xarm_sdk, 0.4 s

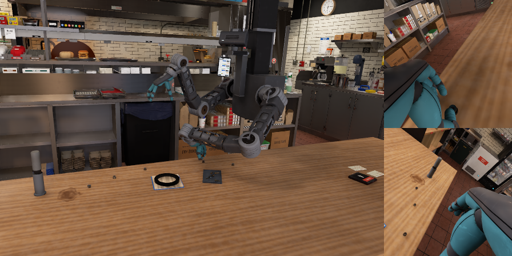R 597 13 373, 0 0 -100, 100 -1 0, 96, tips 15 -12 123, 21 106 124, 4 106 125, -13 107 122. L 356 63 23, -21 16 -97, 70 71 -3, 14, tips 17 -26 106, 17 -68 107, 6 -43 74, -10 -40 66. Base. Camera 1023 1426 623, -38 -88 -27, -92 39 3
right.set_servo_cartesian([597.0, 13.4, 372.7, -179.9, 0.2, 89.7])
right.set_gripper_position(850)
right.move_thumb(14.9, -11.9, 123.1)
right.move_index(21.1, 105.6, 124.2)
right.move_middle(3.9, 106.2, 125.3)
right.move_ring(-12.6, 106.7, 121.6)
left.set_servo_cartesian([356.1, 63.1, 22.8, -177.9, -15.0, 135.1])
left.set_gripper_position(128)
left.move_thumb(17.3, -26.1, 106.4)
left.move_index(17.3, -67.7, 107.5)
left.move_middle(6.2, -43.3, 74.3)
left.move_ring(-9.9, -40.3, 65.9)
base.move(0.0, 0.0, 0.0)

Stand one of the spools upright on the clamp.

right.set_servo_cartesian([597.1, 13.4, 372.8, -180.0, 0.2, 89.7])
left.set_servo_cartesian([357.3, 65.8, 13.4, -177.9, -15.0, 135.1])
left.set_gripper_position(131)
left.move_thumb(17.1, -25.8, 106.0)
left.move_middle(6.2, -43.4, 74.6)
left.move_ring(-9.9, -40.4, 65.8)
